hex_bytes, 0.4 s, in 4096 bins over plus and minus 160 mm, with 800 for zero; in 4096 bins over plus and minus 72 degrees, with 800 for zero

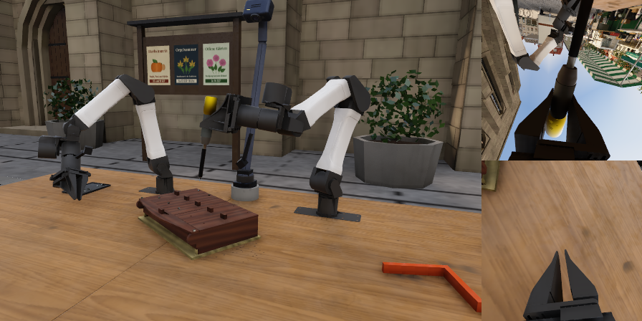R -485 307 996, 17 81 -55, -61 -36 -71, 12. L -94 86 944, -96 -15 25, -25 -6 -97, 29. Camera 368, 0 19 98, 100 -1 0

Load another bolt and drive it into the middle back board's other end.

4896E164A83A6A976FD7C926650620854859829ACF
